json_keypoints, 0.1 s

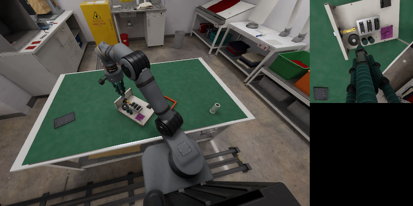R 557 273 216, -2 -3 -100, -26 -96 3, 30. Base. Camera 13 153 771, 58 -13 -80, -22 -98 0
{"arm": {"points": [559.4, 276.1, 336.2, 564.0, 296.9, 215.5, 550.9, 249.0, 217.0]}, "base": [0.0, 0.0, 0.000]}

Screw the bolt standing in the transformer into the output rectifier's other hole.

{"arm": {"points": [563.7, 295.1, 313.2, 565.7, 303.2, 193.1, 560.3, 283.3, 193.4]}}
